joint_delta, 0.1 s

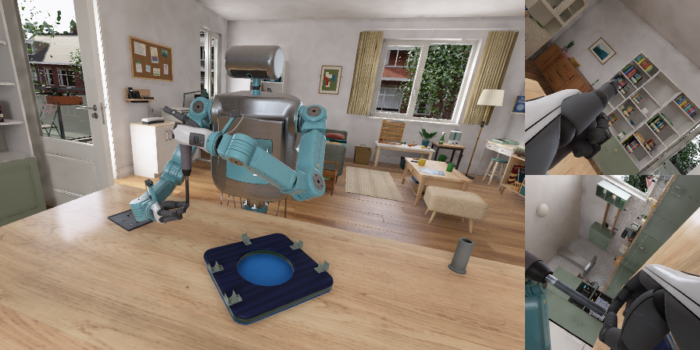R joints 27 17 -21 75 127 -58 -2, 498 -47 159, -32 91 26, 94 34 -1, 0, tips 18 39 106, 19 52 108, 7 44 67. L joints 57 9 -36 90 110 -55 38, 456 -99 390, -66 -74 9, -75 66 -4, 0, tips 66 -95 80, 22 -33 66, 5 -30 61. Torso joints 269. Base. Camera 1108 356 497, -91 -27 -30, -31 95 7

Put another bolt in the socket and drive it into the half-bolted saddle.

R500501500502500501501500t501502499i500498499m500500500 Lt498499500i500497496m500495496 B500500500
